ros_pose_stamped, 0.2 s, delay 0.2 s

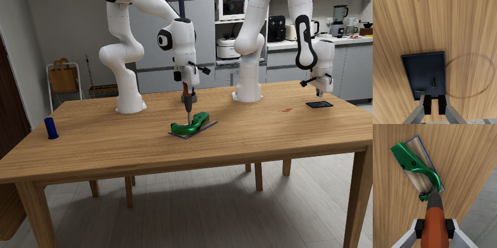R 485 -43 213, 0 1 -100, 96 27 0, 30. L 264 694 57, 0 0 -100, -99 10 0, 10. Camera 1608 -130 519, -92 6 -38, 9 99 -7
right_pose: {position: {x: 0.4850, y: -0.0433, z: 0.2126}, orientation: {x: -0.606, y: -0.796, z: -0.003, w: 0.002}}
right_gripper: {position: 0.0305}
left_pose: {position: {x: 0.2644, y: 0.6936, z: 0.0568}, orientation: {x: 0.671, y: -0.742, z: -0.002, w: 0.001}}
left_gripper: {position: 0.0102}

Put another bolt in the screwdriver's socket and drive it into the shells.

right_pose: {position: {x: 0.4846, y: -0.0442, z: 0.2070}, orientation: {x: -0.610, y: -0.793, z: -0.004, w: -0.001}}
right_gripper: {position: 0.0000}
left_pose: {position: {x: 0.2644, y: 0.6937, z: 0.0571}, orientation: {x: 0.671, y: -0.742, z: -0.002, w: 0.001}}
